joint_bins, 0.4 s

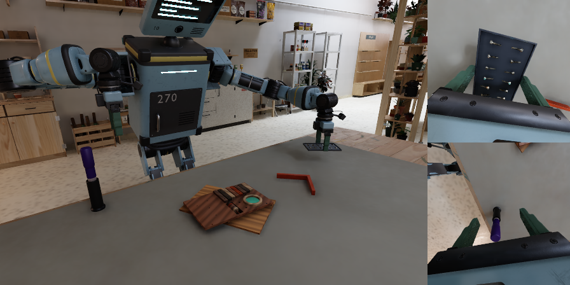R joints 118 77 -87 134 -81 96 -29, 338 -330 282, 0 0 -100, 100 -7 0, 85. L joints 71 57 -49 66 69 -87 53, 520 537 88, 0 0 -100, 78 -63 0, 96. Torso joints 458. Base. Camera 1143 -477 472, -80 52 -31, 55 83 -3

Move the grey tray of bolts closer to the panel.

128 128 128 128 128 128 128 198 128 128 128 128 128 128 128 185 128 128 83 128
